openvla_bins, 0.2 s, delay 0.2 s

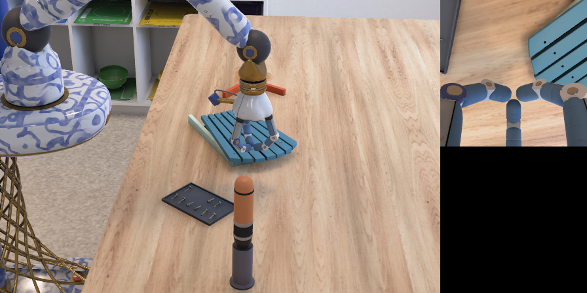R 73 6 1699, 0 88 48, 74 -33 59, 9, tips 0 -12 132, 11 6 133, -11 6 133. Base. Camera 903, 0 -88 -48

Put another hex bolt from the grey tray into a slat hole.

116 139 109 128 81 102 15 128 128 128 128 128 128 128 128 128 128 128 128
